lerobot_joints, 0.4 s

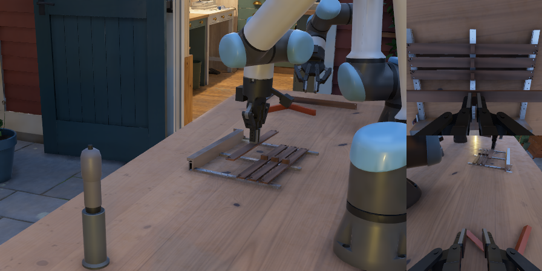R joints -58 7 123 87 74 16, 374 -535 96, -11 71 -69, 99 17 1, 28. L joints 33 14 117 131 90 -154, 405 39 81, 1 1 -100, 13 99 1, 7. Camera 13 1418 513, 35 -89 -29, -93 -37 1
{"right_j1.pos": -57.8, "right_j2.pos": 7.0, "right_j3.pos": 123.3, "right_j4.pos": 86.6, "right_j5.pos": 73.8, "right_j6.pos": 15.6, "right_grip.pos": 33, "left_j1.pos": 33.0, "left_j2.pos": 13.5, "left_j3.pos": 117.3, "left_j4.pos": 131.3, "left_j5.pos": 90.4, "left_j6.pos": -154.2, "left_grip.pos": 8}

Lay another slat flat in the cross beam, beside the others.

{"right_j1.pos": -67.7, "right_j2.pos": 17.0, "right_j3.pos": 112.8, "right_j4.pos": 79.6, "right_j5.pos": 72.5, "right_j6.pos": 14.0, "right_grip.pos": 33, "left_j1.pos": 33.0, "left_j2.pos": 15.7, "left_j3.pos": 118.5, "left_j4.pos": 134.8, "left_j5.pos": 90.1, "left_j6.pos": -154.3, "left_grip.pos": 0}
